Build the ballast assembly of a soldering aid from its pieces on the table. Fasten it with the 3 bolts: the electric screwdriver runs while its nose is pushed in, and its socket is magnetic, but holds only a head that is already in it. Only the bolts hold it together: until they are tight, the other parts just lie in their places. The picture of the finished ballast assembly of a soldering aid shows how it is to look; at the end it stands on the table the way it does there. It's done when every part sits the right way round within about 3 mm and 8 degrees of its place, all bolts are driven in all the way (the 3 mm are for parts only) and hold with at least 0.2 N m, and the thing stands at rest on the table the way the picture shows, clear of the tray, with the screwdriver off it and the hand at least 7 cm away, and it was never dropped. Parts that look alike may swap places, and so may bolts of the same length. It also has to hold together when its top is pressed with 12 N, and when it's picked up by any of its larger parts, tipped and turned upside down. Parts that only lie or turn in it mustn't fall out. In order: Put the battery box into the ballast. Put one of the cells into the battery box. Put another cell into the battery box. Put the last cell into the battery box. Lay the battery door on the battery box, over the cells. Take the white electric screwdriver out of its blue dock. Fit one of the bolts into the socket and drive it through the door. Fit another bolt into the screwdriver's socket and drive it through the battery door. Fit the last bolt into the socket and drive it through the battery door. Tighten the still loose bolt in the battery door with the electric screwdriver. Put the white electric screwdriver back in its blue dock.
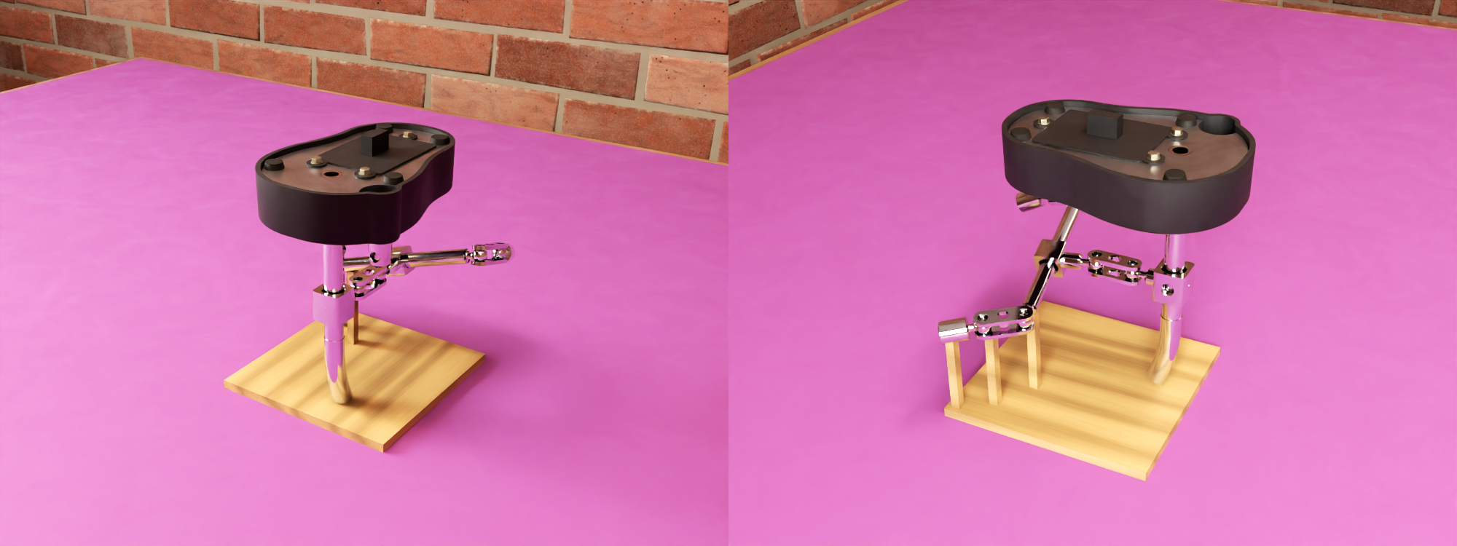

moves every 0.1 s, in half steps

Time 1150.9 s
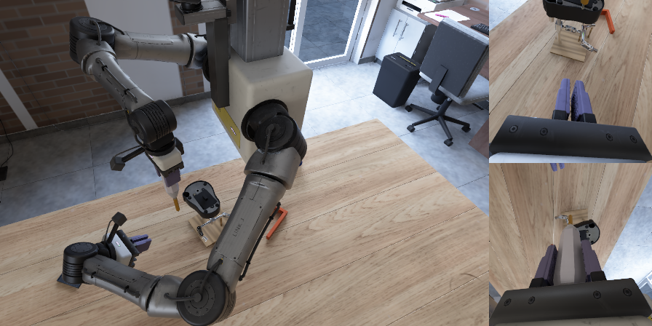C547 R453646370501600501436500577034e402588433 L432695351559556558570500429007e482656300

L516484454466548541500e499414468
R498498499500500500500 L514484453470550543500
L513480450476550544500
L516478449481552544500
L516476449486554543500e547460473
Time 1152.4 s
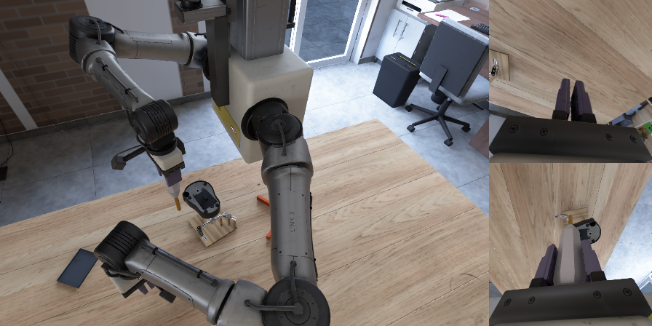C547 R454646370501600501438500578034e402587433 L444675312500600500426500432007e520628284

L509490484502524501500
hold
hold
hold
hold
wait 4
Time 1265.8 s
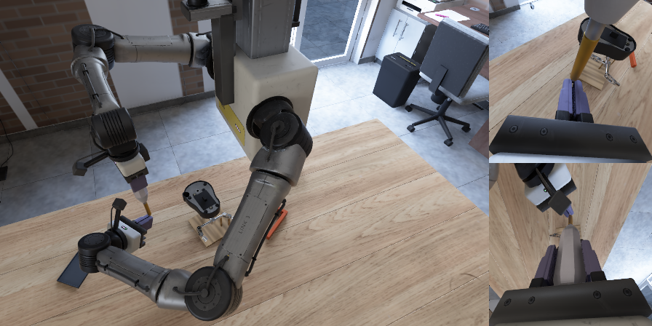C547 R432649368501600501438500578034e397596442 L431693368546545577586500449002e485659303

L499496502
L499496502
L500494500
hold
hold
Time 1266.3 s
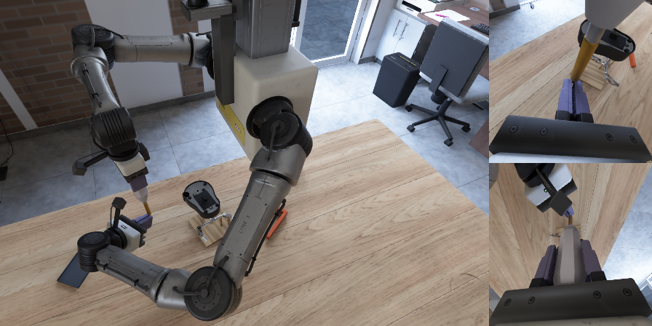C547 R432649368501600501438500578034e397596442 L431692368546545577586500449002e485658303

hold
hold
hold
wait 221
L500500500
L500502500
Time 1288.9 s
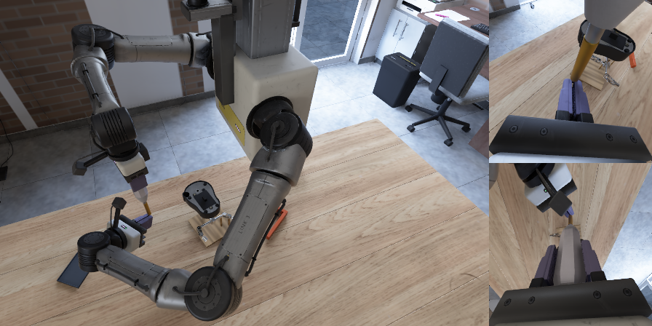C547 R432649368501600501438500578034e397596442 L431692368546545577586500449002e485658303

L501504498
hold
L501502498
hold
L500500500
L499498502
L499496502
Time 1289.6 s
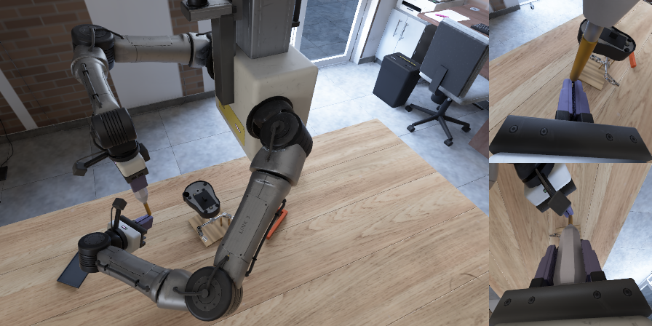C547 R432649368501600501438500578034e397596442 L431692368546545577586500449002e485659303

hold
hold
hold
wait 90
L499498497
L499498497500494500500
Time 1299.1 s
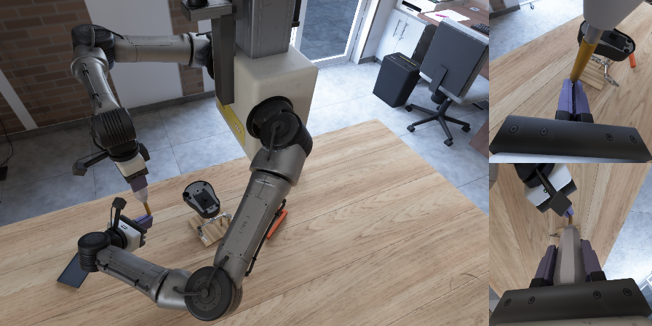C547 R432649368501600501438500578034e397596442 L431692368546545577586500449002e485659303

L499500497500486500500
L501500498500482500500
L501500498500482500500
L500498500500482500500
L500498500501482498500
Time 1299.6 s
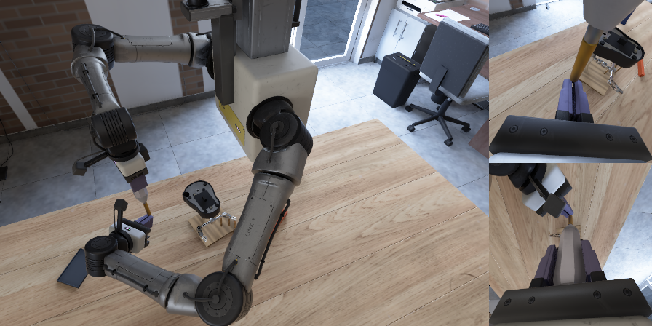C547 R432649368500600501438500578034e397596442 L431692368533545583593500463002e491659301

L501498498500482500500
L501500498502480501500
L501500498502480501500
L501498498500482500500
L501498498500482500500
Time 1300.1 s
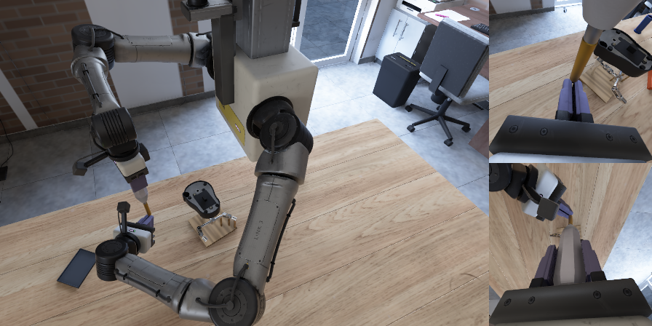C547 R432649368501600500438500578034e397596442 L431692367519545587598500479002e497659298

L501498498500480500500
L501500498501480498500
L501500498500482500500
L501498498500482500500
L500498500500482500500
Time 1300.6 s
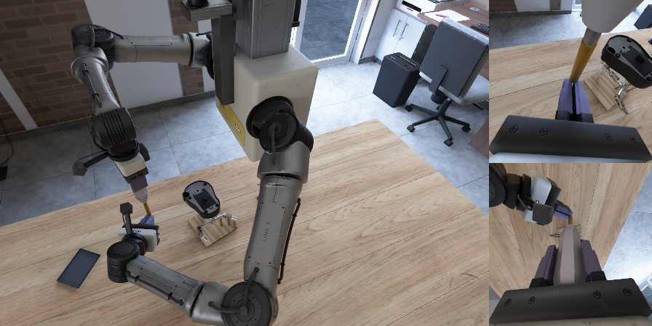C547 R432649368501600500438500578034e397596442 L431692367504545589600500496002e504658296

L500500500500482500500
L500500500500482500500
L501500498500480500500e524490490
L501500498500480500500
L501502498500482500500
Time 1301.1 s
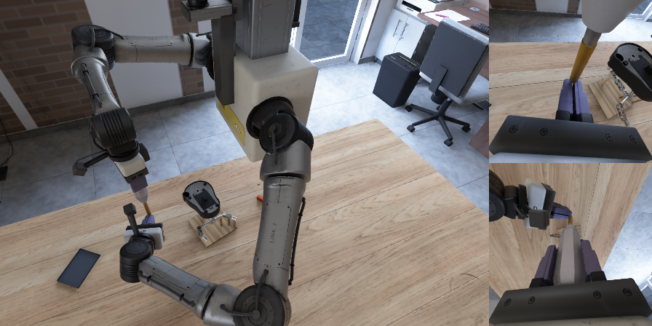C547 R432649368501600500438500578034e397596442 L431692367489545589599500513002e510657294

L500500500500482500504
R500498500503500499500 L502502501500482500500
L503502499500480500500
L501502498500482500500
L499500497500482500500
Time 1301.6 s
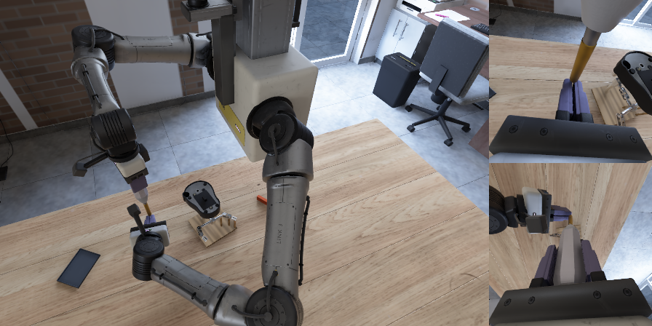C547 R432650368501600501438500578034e397596442 L431692367475545586596500528002e516656293

L498500499500482500500
L500500500500480500500
L500500500500480500500
L503502499500482500500
L503502499500482500500
